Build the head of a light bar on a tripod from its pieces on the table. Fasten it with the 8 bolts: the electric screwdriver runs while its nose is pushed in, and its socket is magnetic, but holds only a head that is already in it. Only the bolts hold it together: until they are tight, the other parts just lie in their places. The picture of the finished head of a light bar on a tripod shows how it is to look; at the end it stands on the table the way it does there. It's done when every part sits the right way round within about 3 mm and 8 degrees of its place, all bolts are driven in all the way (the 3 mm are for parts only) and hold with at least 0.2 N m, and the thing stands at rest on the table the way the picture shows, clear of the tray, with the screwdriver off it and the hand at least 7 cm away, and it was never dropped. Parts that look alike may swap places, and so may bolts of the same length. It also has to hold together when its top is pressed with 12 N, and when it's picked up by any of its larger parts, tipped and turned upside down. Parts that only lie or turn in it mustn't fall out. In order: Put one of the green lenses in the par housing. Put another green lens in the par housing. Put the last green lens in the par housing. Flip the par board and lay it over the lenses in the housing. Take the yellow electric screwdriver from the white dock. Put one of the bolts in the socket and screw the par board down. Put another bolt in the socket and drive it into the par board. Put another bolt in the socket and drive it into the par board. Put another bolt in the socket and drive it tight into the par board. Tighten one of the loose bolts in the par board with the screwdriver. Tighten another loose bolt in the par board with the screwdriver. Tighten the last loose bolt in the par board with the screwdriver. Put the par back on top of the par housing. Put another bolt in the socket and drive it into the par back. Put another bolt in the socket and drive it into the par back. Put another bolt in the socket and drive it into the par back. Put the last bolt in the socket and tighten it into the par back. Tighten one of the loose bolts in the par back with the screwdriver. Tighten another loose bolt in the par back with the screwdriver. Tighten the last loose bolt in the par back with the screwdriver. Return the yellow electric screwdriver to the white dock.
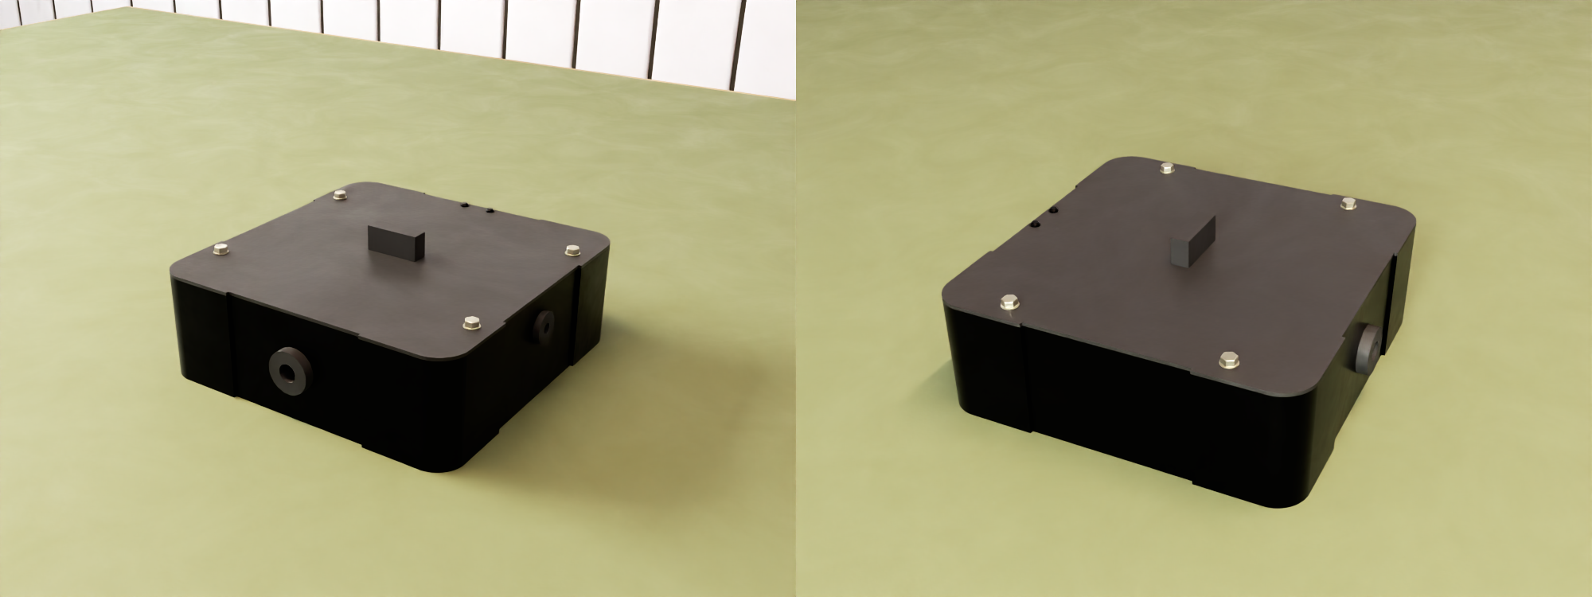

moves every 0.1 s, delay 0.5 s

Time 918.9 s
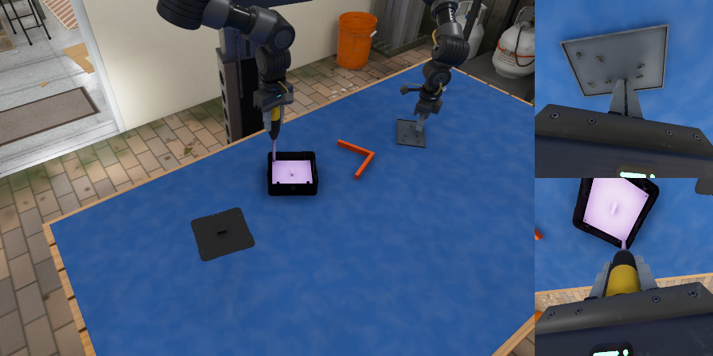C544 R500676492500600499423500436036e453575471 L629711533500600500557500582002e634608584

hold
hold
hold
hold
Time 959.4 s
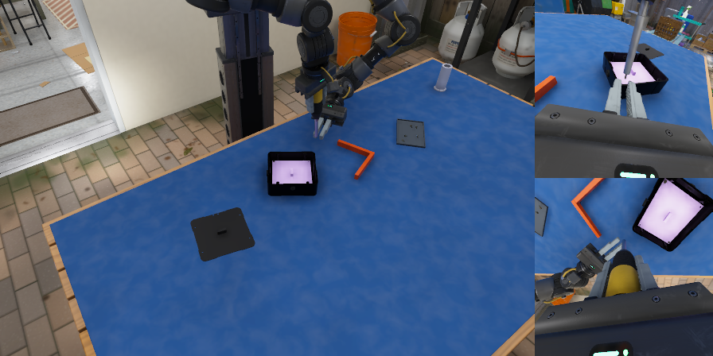C544 R530660494509597520424520439036e467568477 L536696506458523412410499543010e612641583

R497523498496500502500 L526504510523486523500
R498520499 L527505510524485523500
R499514499 L527504510524484522500
R499509500 L527504510524483521500e516475506
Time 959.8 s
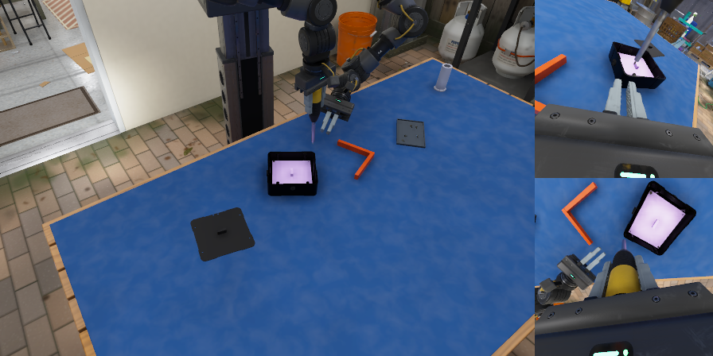C544 R529663492502600504423504437036e474567480 L544696512460533415409471531010e620634588

R500503500 L527503510523481520500
L529504511523480520500
L529503512522478519500
L529502511522477518500
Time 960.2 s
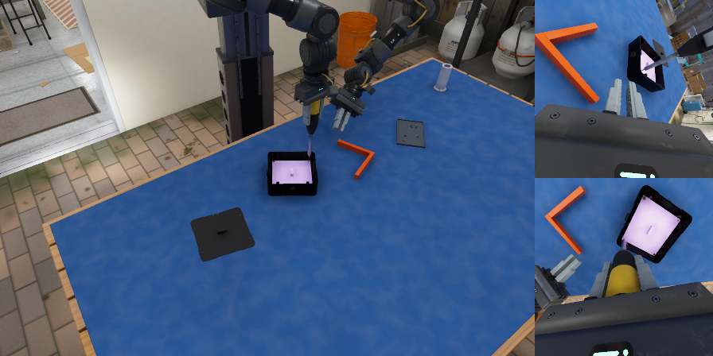C544 R528673492500600499423500437036e476573482 L557699517463551422424435493010e627625592

L528502511522476517500
L527502510521476516500e509479501
L527502511520475515500
L527502511520473514500
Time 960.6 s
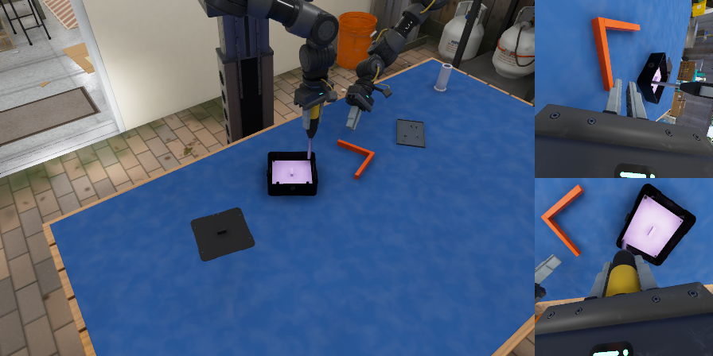C544 R528675491500600499423500437036e476574482 L569700521468565431453426452010e633616596

R500499500 L527502512520472513500
L527502511519472512500
L528503512519471511500
L527503512518470510500
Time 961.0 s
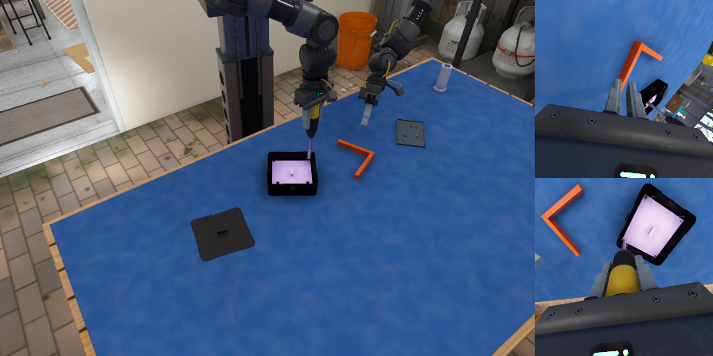C544 R528675491500600499423500437036e476574482 L579701525473576441486436424010e637607598

L526502512517469509500e503489495
L526501512517469507500
L528502512517468506500
L528503512516467505500
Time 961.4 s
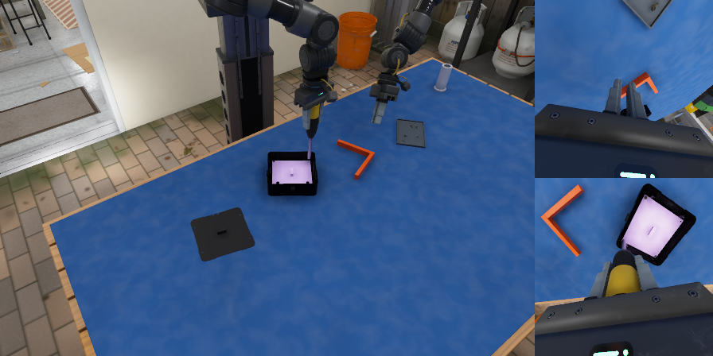C544 R528675491500600499423500437036e477574482 L592702531480587456535465413010e639602599

L527505512515467503500
L526507512515467502500
L526509511514467500500
L526510511513466499500
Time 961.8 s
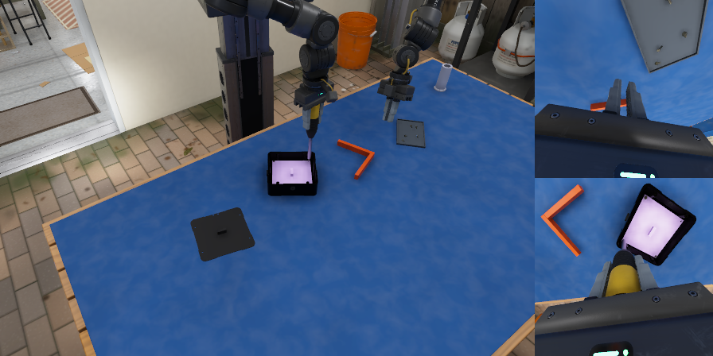C544 R528675491500600499423500437036e477574482 L602703535485594468569487429010e640598597

L524510511511469498500
L520508510510474498500e497503488
L515505507507480498500
L510503504504487498500
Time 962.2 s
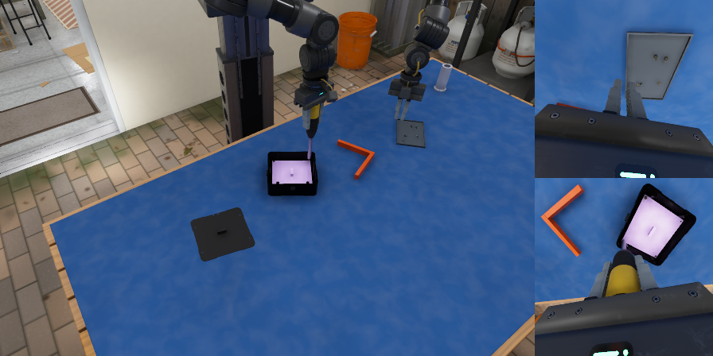C544 R528675491500600499423500437036e477574482 L615706540493599486596503473010e640598594

L504502503502494499500
L501500501501498499500
hold
hold
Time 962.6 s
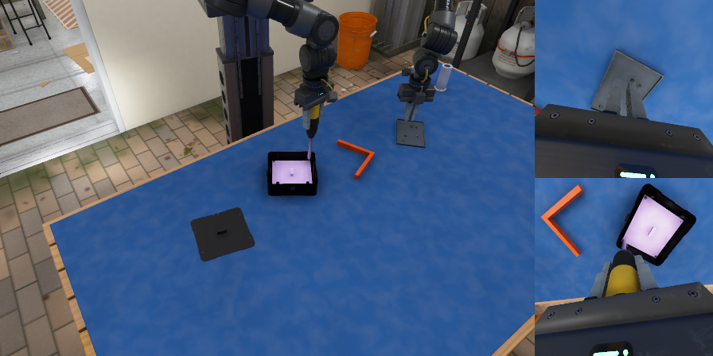C544 R528675491500600499423500437036e477574482 L623709544499600498599502512010e638600590

L500500500
hold
hold
hold
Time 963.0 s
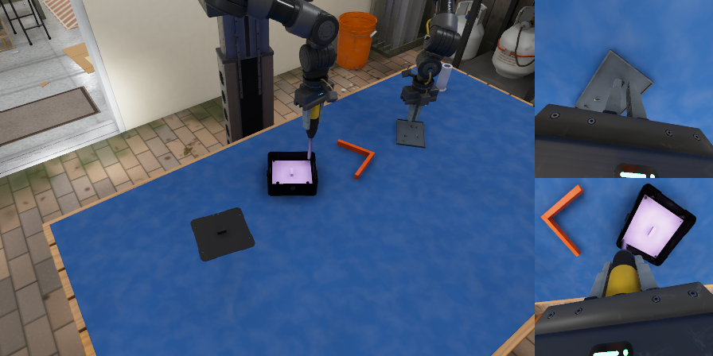C544 R528675491500600499423500437036e477574482 L625710545500600500598500518010e638600589

hold
hold
hold
hold
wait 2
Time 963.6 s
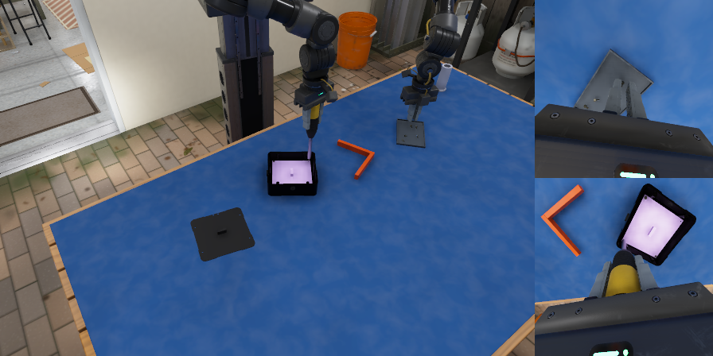C544 R528675491500600499423500437036e477574482 L625710545500600500598500518010e638600589

hold
hold
hold
hold
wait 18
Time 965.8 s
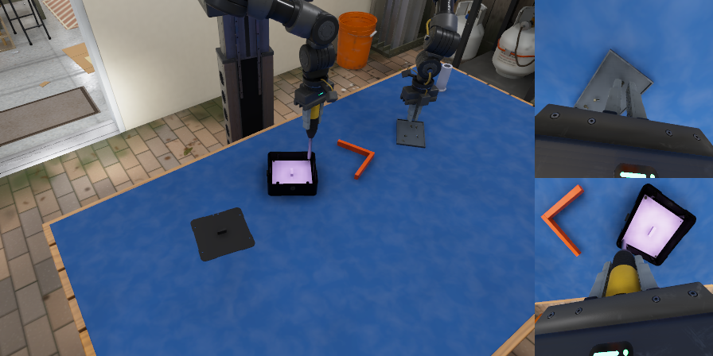C544 R528675491500600499423500437036e477574482 L625710545500600500598500518010e638600589

hold
hold
hold
hold
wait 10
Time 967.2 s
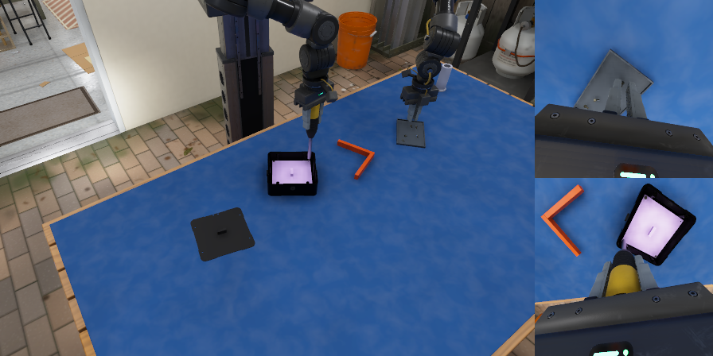C544 R528675491500600499423500437036e477574482 L625710545500600500598500518010e638600589

hold
hold
hold
hold
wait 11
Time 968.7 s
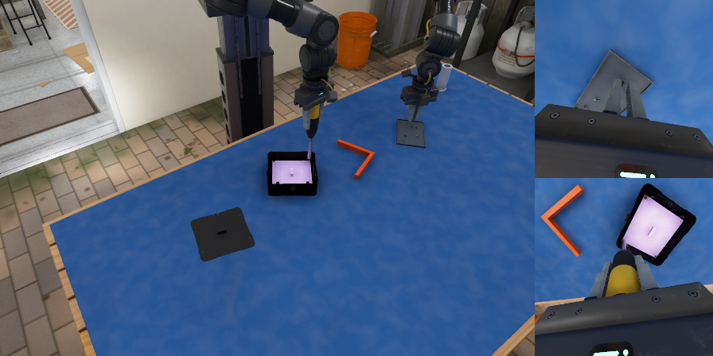C544 R528675491500600499423500437036e477574482 L625710545500600500598500518010e638600589

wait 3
R499499500 L500501500
R499501500 L500505499
R499502501 L499510499
R500503501 L499513499
R500504500 L500512499499499501500
R500504499 L500508500
R501503499 L500504500
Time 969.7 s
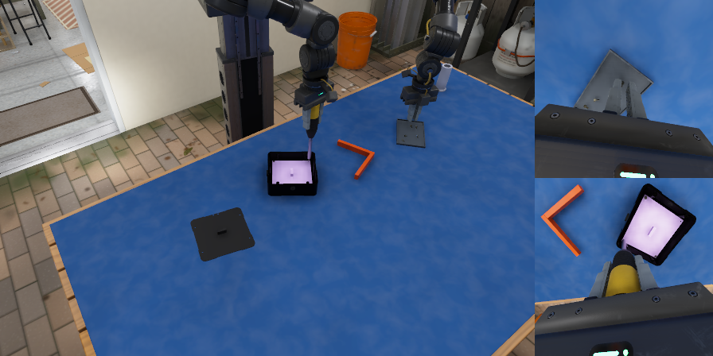C544 R528675491500600499423500437036e476574482 L625710545500600500598500518010e638601589

R501501500
R500500501 L499500500500500499490
R499501502 L500500500
hold
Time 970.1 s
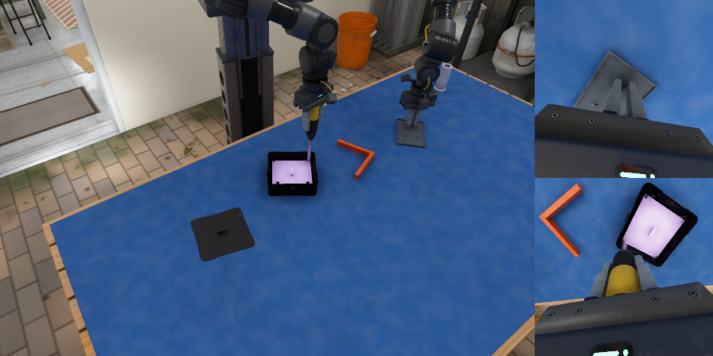C544 R528677491500600500423500436036e477576482 L625716544499600500598501519010e637604588

R498501500 L499500501
L498500501
R498500499 L497500502
R499500498 L497500502
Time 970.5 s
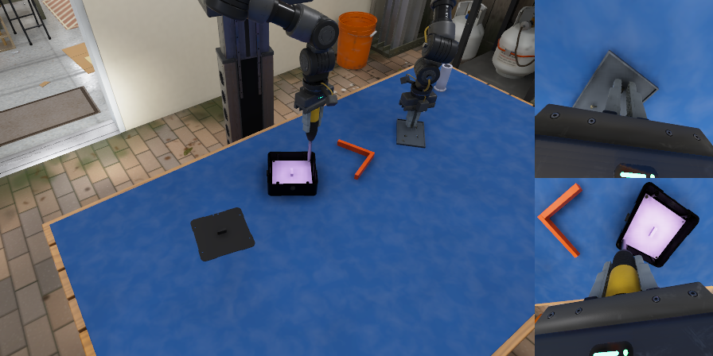C544 R528677492500600499423499437036e477576482 L624716544500600500598500519010e637604587

R501499498
R501499499 L500500500500500500514
R501499500 L500500500500500500504
R500499501
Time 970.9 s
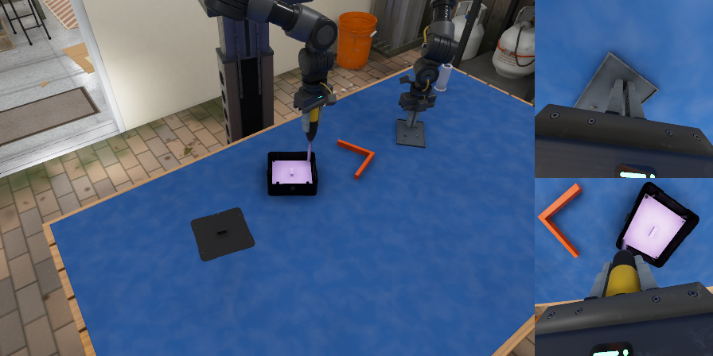C544 R528677492500600499423500437036e476576482 L624716544500600500598500519006e637604588

L500500499
L501499497
L501499494
L501499493
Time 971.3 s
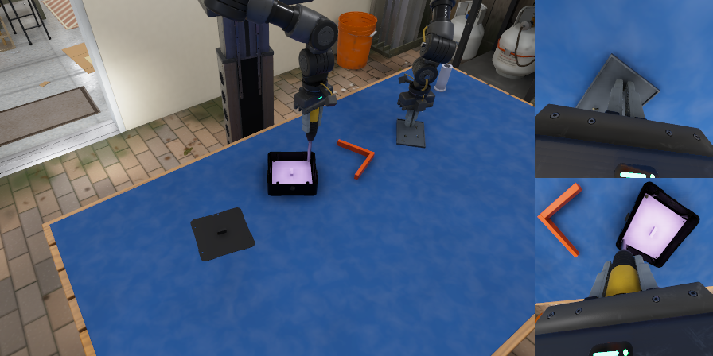C544 R528677491500600500423500437036e477576482 L624716545500600500598500519006e637604588

L500499493
L500499493
L501500494
L501500496
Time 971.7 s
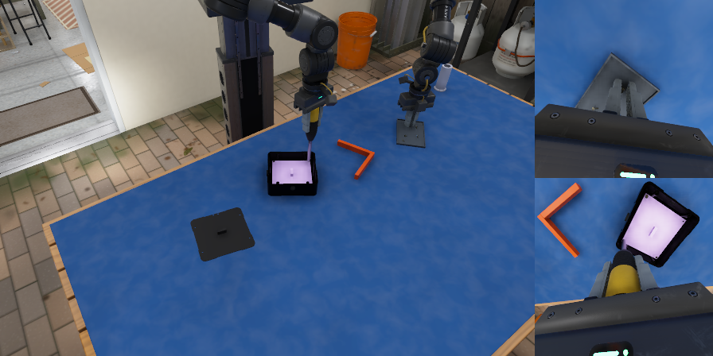C544 R528677492500600499423500437036e477576482 L624716544500600500598500519010e636604587

hold
hold
L500500500
hold
